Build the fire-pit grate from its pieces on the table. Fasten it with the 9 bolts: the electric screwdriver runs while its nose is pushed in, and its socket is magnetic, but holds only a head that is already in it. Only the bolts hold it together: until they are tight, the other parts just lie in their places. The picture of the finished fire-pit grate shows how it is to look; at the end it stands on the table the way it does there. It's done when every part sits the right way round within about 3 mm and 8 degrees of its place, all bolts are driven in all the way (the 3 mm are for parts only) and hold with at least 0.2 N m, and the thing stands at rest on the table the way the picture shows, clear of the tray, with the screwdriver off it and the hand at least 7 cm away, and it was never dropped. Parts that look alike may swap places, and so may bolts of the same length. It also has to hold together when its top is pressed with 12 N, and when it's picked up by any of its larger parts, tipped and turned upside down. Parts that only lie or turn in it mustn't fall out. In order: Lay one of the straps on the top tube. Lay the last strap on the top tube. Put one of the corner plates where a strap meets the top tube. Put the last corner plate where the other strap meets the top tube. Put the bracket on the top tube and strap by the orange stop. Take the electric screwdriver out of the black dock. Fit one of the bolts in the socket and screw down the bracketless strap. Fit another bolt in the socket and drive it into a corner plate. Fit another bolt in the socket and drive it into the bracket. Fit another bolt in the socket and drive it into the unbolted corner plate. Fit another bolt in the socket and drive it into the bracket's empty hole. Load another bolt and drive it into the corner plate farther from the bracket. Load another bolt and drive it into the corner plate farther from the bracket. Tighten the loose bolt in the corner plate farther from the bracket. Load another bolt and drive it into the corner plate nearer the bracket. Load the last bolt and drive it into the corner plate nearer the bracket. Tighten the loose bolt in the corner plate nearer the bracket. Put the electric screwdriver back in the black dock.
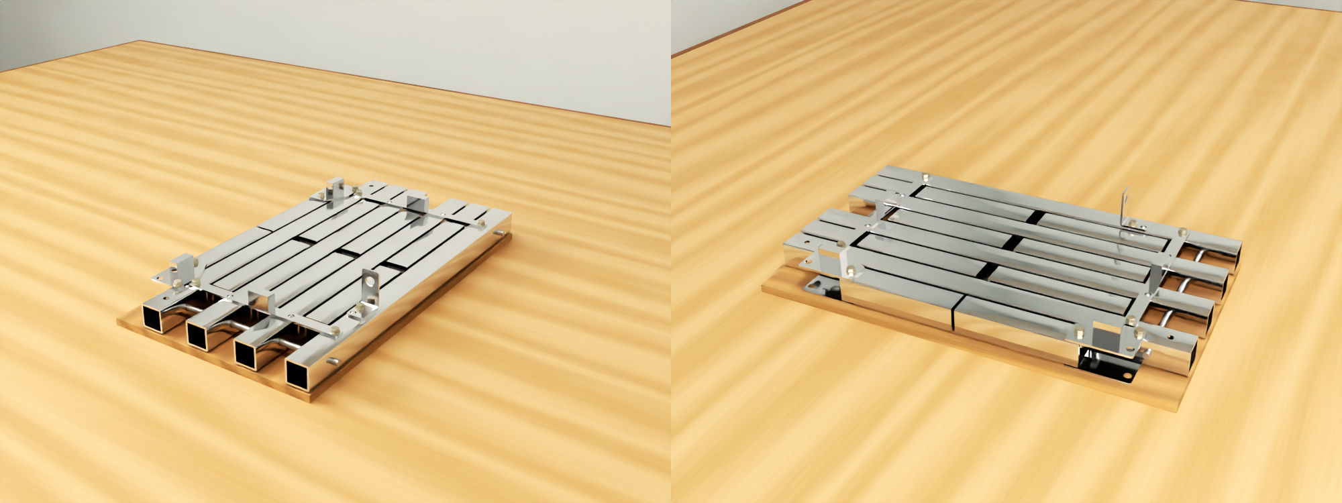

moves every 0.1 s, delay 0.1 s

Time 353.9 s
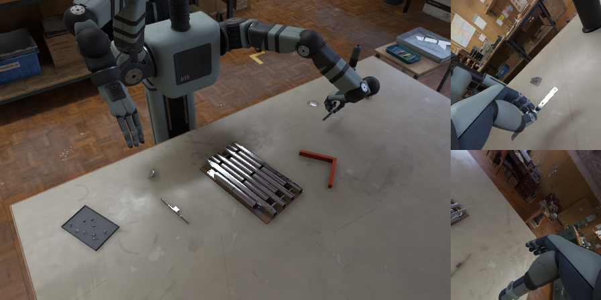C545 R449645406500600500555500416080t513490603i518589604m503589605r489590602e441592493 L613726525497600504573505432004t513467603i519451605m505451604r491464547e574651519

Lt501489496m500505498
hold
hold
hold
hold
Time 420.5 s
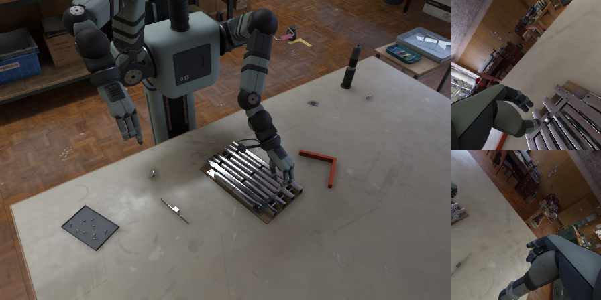C545 R449645406500600500555500416063t513490603i514589604m504542581r490541585e441592493 L549718428506599492430510571022t512478604i519444606m505443605r492466555e532625500

hold
Rr500499494
Rr500500496
Rr500501497
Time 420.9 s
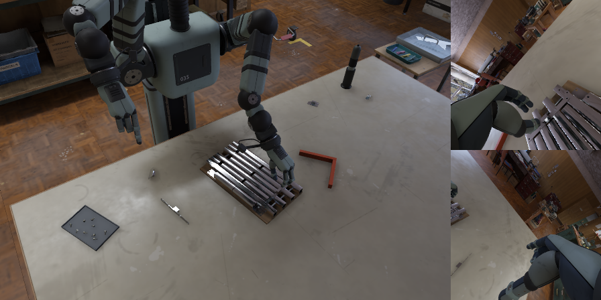C545 R449645406500600500555500416060t513489603i513588604m505537563r492533558e441592493 L549718428506599492430510571022t512478604i519444606m505443605r492466555e532625500

hold
hold
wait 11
R503499503
R507502504500499500500
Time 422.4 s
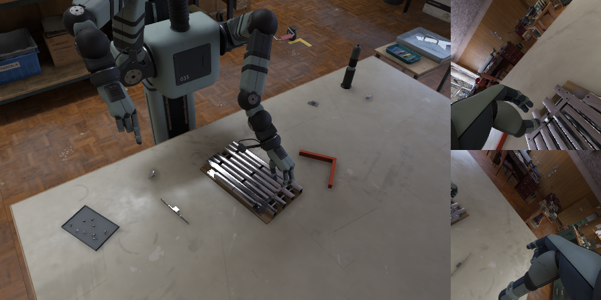C545 R450645406500600500555500416060t513489603i513588604m505537563r492534556e442592493 L549718428506599492430510571022t512478604i519444606m505443605r492466555e532625500

R511518506500498500500
R514536507500497500500t500501500i500498500
R515548507500496500500t500505501i500495501
R516552507500496500500t500508501i500492501
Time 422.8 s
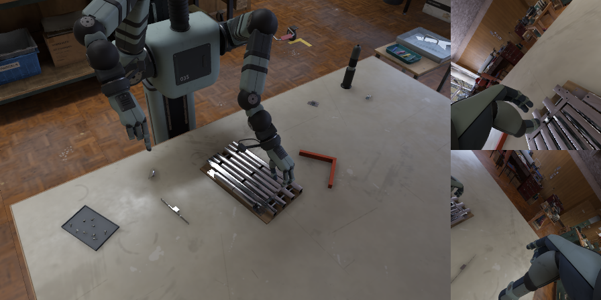C545 R455658408500600501558501419057t513491604i513584606m505537563r492534556e447594492 L549718428506599492430510571022t512478604i519444606m505443605r492466555e532625500

R515554507500495500500t500510501i500492500 L500499501
R513554507499495500500t500511501i500493499
R511555506499495500500t500511500e516513474
R510555506500495500500t500511500i500496499
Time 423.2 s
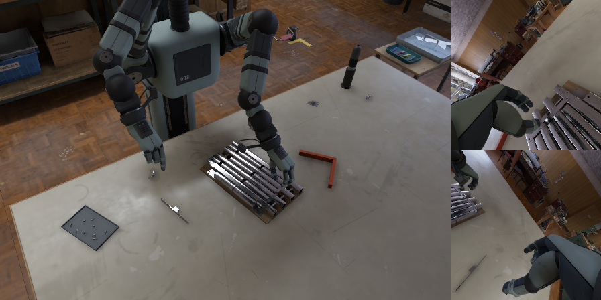C545 R460681410500600500564500423039t513503605i513573606m505537563r492534556e454598484 L549718428506599492430510571022t512478604i519444606m505443605r492466555e532625500

R510555506500495500500t500510500
R510555506500495500500t500503500i500496500
R509553505500495500500t500502500i500496500
R508549504500496500500t500502500i500496500e511527465
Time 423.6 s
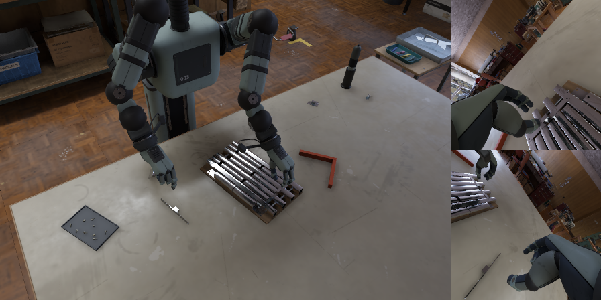C545 R465704412500600501569501428030t513511605i513569606m505537563r492534556e458606470 L549718428506599492430510571022t512478604i519444606m505443605r492466555e532625500

R506544504499497500500
R505539505499497500500t501515498i501485498m501500498r500500498
R504532504t502528492i503472492m501500497
R504526503500499499500t499498500i499501500m500499500r499500500
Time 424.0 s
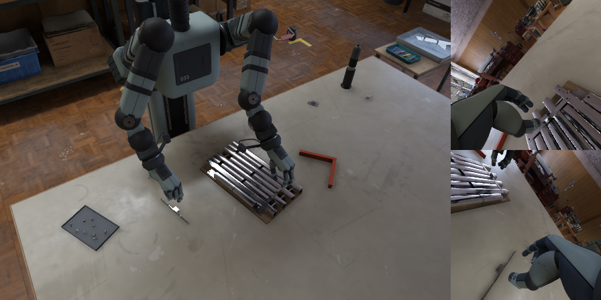C545 R467722413500600500572500431001t514529602i515549602m506537561r492534554e461616459 L549718428506599492430510571022t512478604i519444606m505443605r492466555e532625500

R502520503r500500501
R501515503t499483503m500500502
R500508502
R500502501
